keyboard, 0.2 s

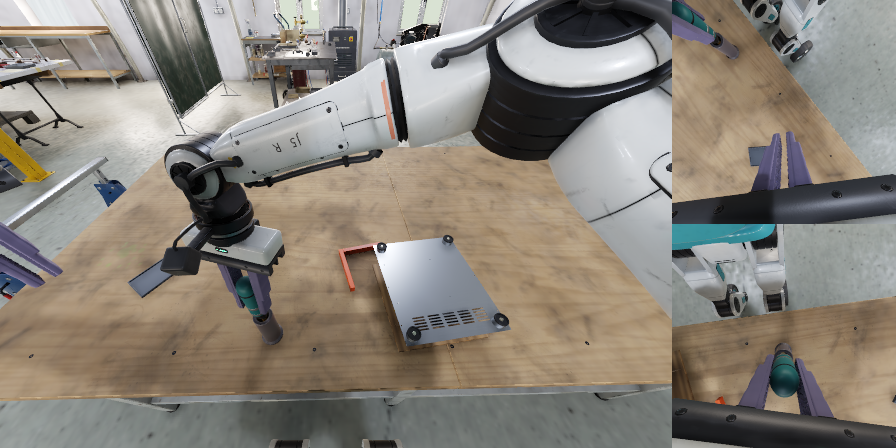R -148 385 186, -3 99 -13, -97 1 26, 33. L -421 273 176, 0 100 0, -50 1 -87, 9. Base. Head 0 45. Camera 552, 0 71 71, 100 0 0

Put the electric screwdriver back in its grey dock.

R> f8 x33
